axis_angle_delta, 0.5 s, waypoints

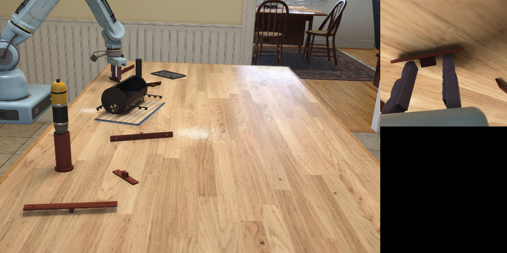R 434 260 25, 0 0 -100, -67 74 0, 36. Base. Camera 819 -1666 488, -2 94 -34, 100 3 3

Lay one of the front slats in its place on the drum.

position: -1.6 -1.5 2.7
